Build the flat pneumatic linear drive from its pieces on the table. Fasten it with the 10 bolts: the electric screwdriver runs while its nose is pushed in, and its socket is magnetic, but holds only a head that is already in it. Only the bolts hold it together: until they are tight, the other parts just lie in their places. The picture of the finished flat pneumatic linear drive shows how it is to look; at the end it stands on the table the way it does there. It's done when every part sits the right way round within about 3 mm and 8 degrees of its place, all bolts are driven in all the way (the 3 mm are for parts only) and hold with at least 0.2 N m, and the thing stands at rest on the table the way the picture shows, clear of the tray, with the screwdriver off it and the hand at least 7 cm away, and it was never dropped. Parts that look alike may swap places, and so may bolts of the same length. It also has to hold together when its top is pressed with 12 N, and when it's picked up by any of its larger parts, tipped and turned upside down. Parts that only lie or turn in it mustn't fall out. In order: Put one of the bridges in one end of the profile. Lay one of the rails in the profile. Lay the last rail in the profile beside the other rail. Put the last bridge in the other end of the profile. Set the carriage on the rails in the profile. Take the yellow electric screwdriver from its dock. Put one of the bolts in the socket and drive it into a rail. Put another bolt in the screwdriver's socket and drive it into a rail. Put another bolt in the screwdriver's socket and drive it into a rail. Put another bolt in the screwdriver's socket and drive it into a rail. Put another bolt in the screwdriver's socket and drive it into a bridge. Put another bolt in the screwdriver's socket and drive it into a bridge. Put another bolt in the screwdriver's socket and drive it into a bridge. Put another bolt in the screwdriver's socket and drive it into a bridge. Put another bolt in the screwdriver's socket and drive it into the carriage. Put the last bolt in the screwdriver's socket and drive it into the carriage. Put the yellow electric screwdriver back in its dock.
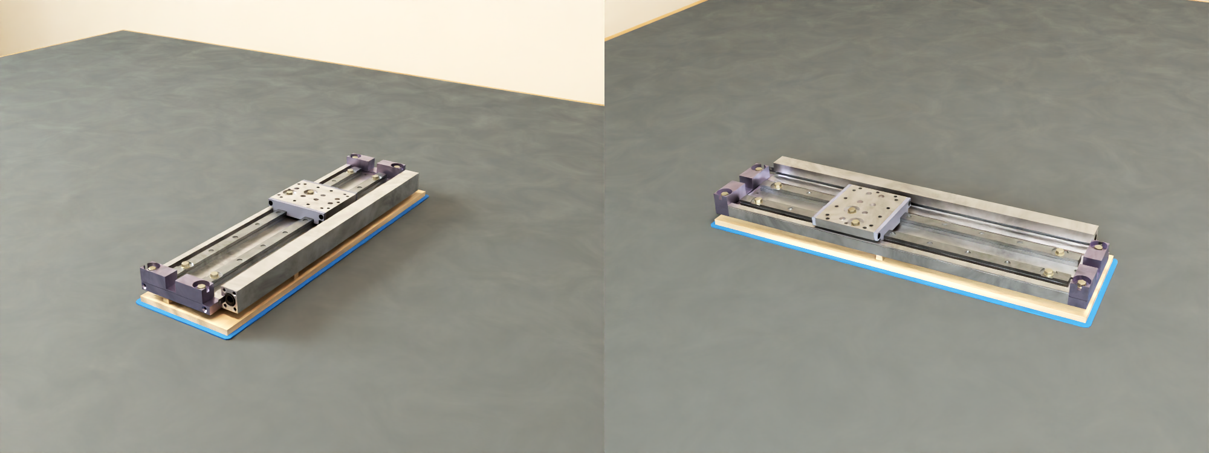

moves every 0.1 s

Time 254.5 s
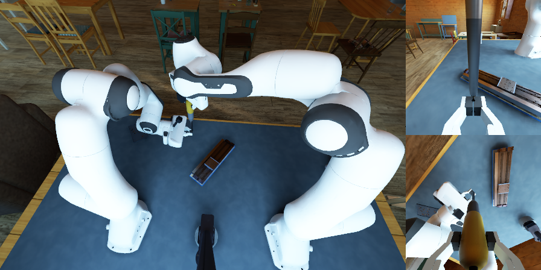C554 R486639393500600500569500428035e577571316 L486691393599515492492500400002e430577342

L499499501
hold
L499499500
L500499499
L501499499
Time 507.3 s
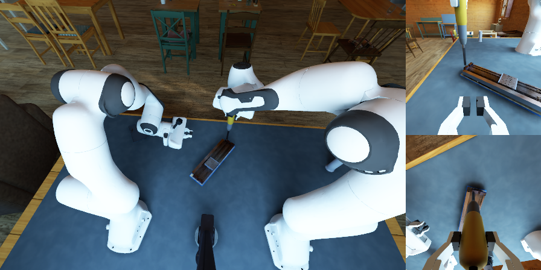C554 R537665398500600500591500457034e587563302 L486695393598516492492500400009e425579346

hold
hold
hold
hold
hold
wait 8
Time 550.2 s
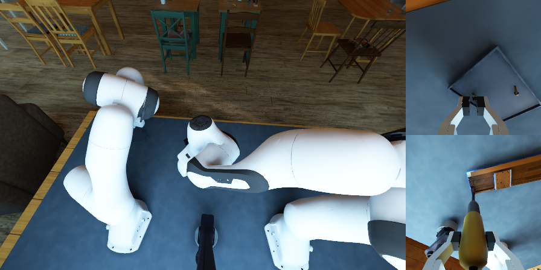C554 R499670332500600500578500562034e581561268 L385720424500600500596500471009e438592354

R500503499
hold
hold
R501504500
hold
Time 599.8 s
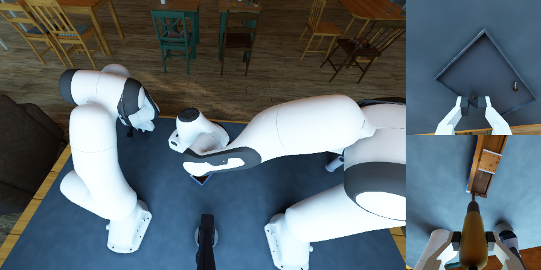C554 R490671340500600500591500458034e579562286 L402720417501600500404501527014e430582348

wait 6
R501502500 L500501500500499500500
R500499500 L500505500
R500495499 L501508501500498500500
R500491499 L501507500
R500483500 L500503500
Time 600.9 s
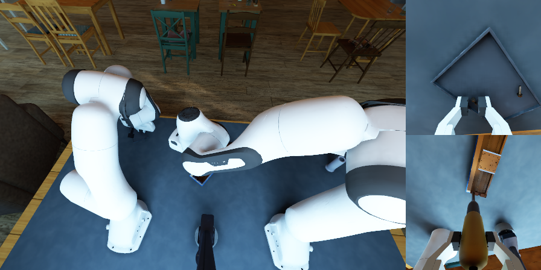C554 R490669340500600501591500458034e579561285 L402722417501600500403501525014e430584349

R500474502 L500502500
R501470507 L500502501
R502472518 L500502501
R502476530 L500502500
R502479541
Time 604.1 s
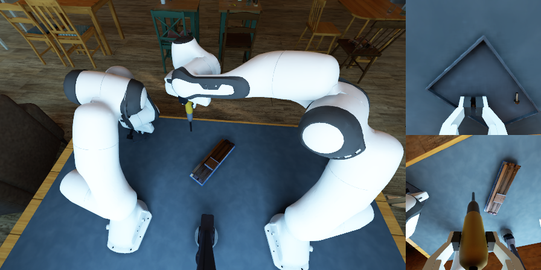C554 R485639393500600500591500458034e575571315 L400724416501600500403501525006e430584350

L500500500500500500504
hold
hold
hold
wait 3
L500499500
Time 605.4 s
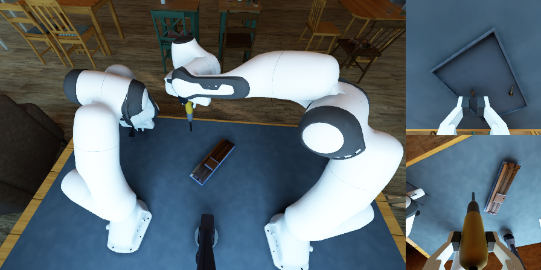C554 R485639393500600500591500458034e575571315 L400720418501600500400501505010e432584349

L500499506500485501500
L501499504500492500500
hold
L500500500
hold
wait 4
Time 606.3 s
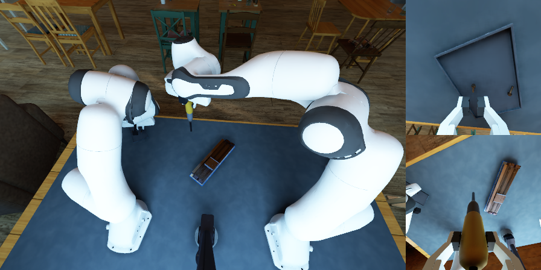C554 R485639393500600500591500458034e575571315 L400720420500600500400500490010e434585350

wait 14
L500501500500500500503
L500504500500502500500
L500507499500503500495
L500506499
L501503500
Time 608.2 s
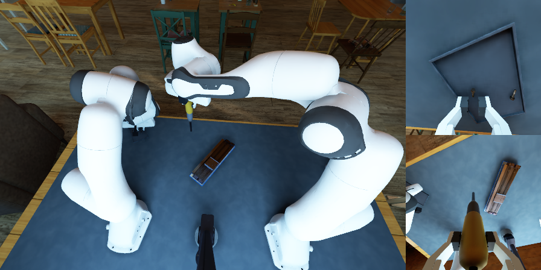C554 R485639393500600500591500458034e575571315 L400722420500600500400500493008e433586351

L500502501
L499503501
L499503500
L500502500
L500502500
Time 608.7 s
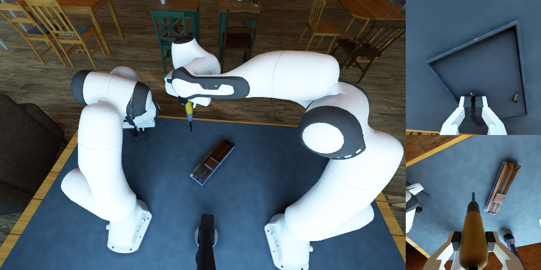C554 R485639393500600500591500458034e575571315 L400723420500600500400500493005e433587352

hold
hold
L501500500500500500495
hold
hold
hold
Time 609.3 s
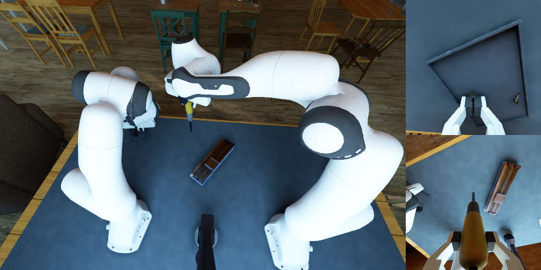C554 R485639393500600500591500458034e575571315 L400724420500600500400500493002e433587352

hold
hold
hold
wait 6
L500498500
L501490499
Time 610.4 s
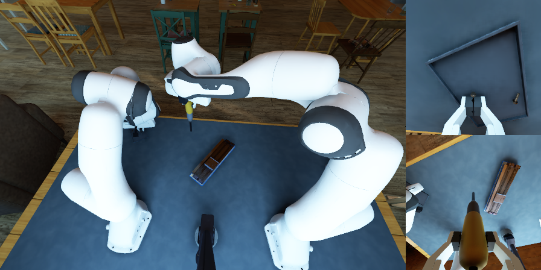C554 R485639393500600500591500458034e575571315 L400724420500600500400500493002e433587352

L503481498500499499500
L509475497499496496500
L517475493498492491500
L526479489497485485500
L533484485495480480500
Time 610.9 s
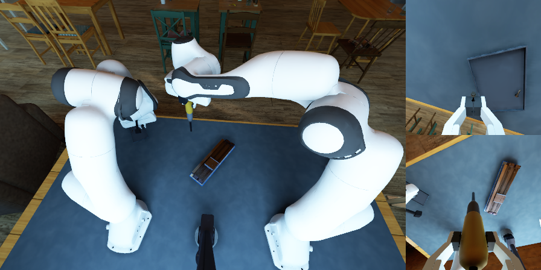C554 R485639393500600500591500458034e575571315 L409711416517599499404516476002e430578343

L539488484492478478500
L542489484490478477500
L542490484488479477500
L541490485487480477500
L542491485485482477500
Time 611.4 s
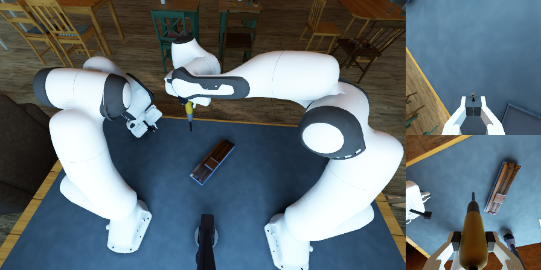C554 R485639393500600500591500458034e575571315 L432706408556583496434541436002e426573337

L543489487484483477500
L543488487483483478500
L542487485481484478500e502502503
L541488484480486477500
L541489483479488478500
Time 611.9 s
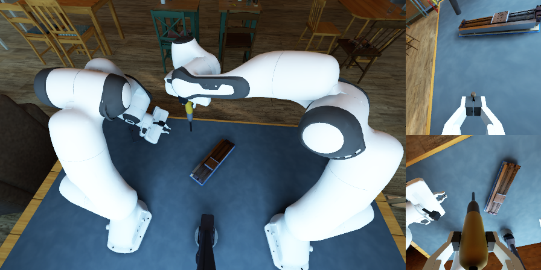C554 R485639393500600500591500458034e575571315 L452700401583556494470535411002e425573338

L541489484478490478500
L543490485477492478500
L540492486478494479500
L536494489481495482500
L532496492488497489500
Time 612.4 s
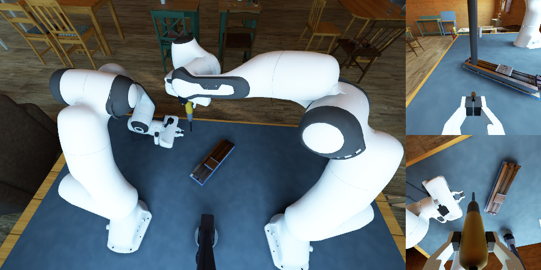C554 R485639393500600500591500458034e575571315 L475695394598517492492502400002e427578344

L529498493
L525499495
L520501496
L511501498
hold
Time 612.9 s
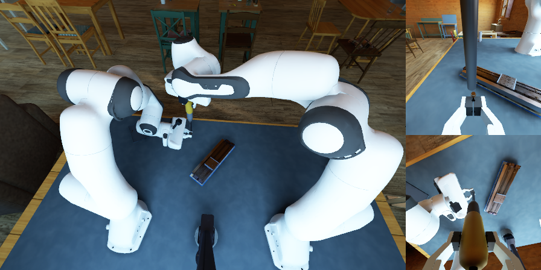C554 R485639393500600500591500458034e575571315 L485695392599515492492500400002e431579344

hold
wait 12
L500498500
L500495500
L500493500
L500494501
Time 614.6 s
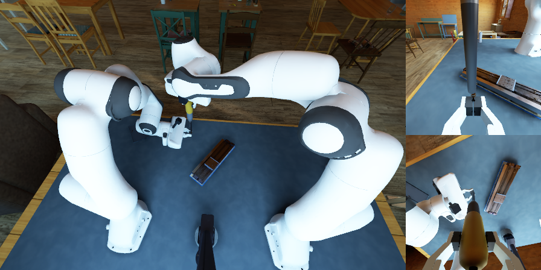C554 R485639393500600500591500458034e575571315 L485693392598515492492500400002e430578342

L500495501
L500496501
L500497501
hold
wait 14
L499499500
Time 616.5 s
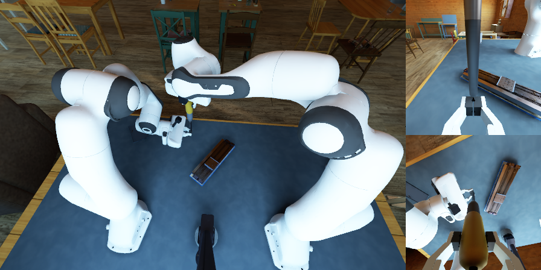C554 R485639393500600500591500458034e575571315 L485691392598515492492500400002e430577341

hold
L500498500
hold
L500499500
hold
L500500499
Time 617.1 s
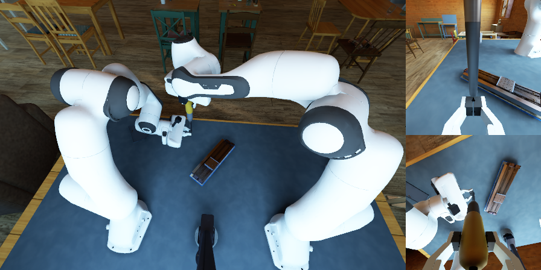C554 R485639393500600500591500458034e575571315 L485691392598516492492500400002e430576341

L501500499
L501500500
L501499501
hold
R500499500500497501500 L500499500
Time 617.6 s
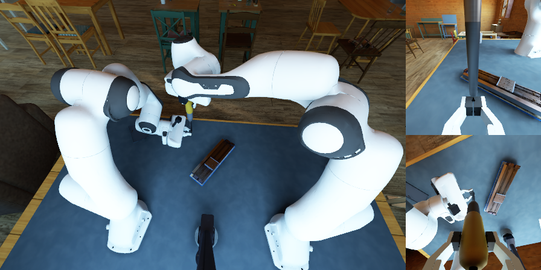C554 R485639393500600500591500458034e575571315 L485691392598515492492500400002e430576341

R500499500500490501500
R500499500500484500500
R499500500500481500500
R500500500500481500500
R500500500500482500500e504501504
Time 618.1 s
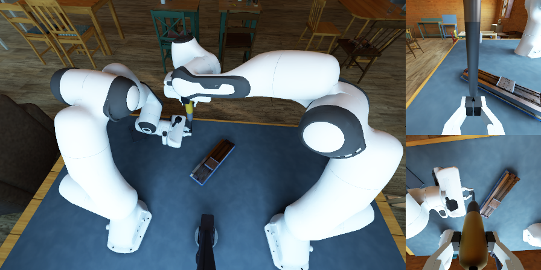C554 R485639393500600500598500482034e576572315 L485691392598516492492500400002e430576341

R500499501500482500500
R500499501500481501500
R500499501500481500500
R499499500501482500500
R500500500500482500500
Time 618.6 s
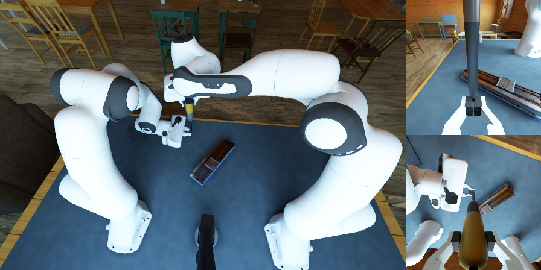C554 R485639393500600500598500521034e577572317 L485691392598515492492500400002e430576341

R500500500500482500500 L500500500
R500500500500482500500
R500500500501481500500
R500500500501481500500
R500499500500482500500
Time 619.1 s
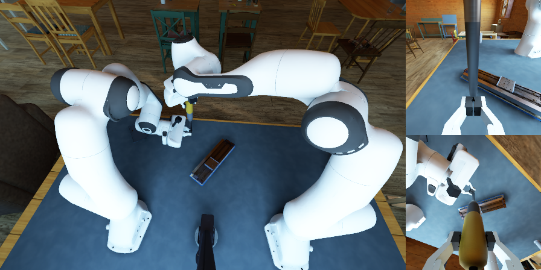C554 R484639393500600500584500555034e577572318 L485691392598515492492500400002e430576341

R501499500500485500500
R501499500500494500500
R500499499501502500500 L500499500
R500499500500504500500
hold
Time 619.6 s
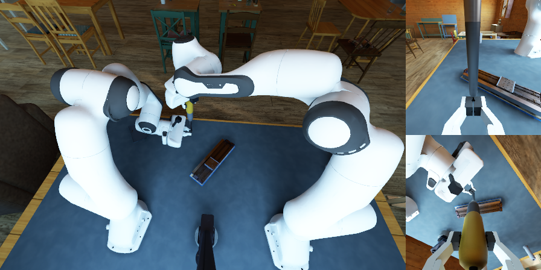C554 R485639393499600500578501563034e578572318 L485691392598515492492500400002e430576341

hold
R500500500
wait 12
R500500500500501499500
R500500499500506499500
R500500499500511500500
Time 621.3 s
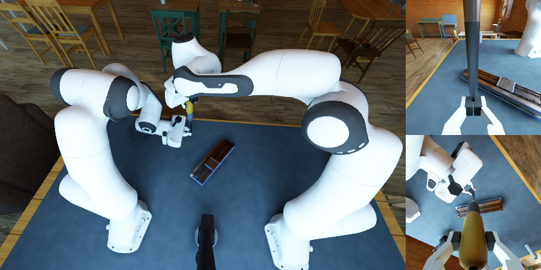C554 R485639393499600499579501561034e578572318 L485691392598516492492500400002e430576341

R500499499500514500500
R500499500500514500500
R500499500500513500500
R500499500500513500500
R500500500500514500500
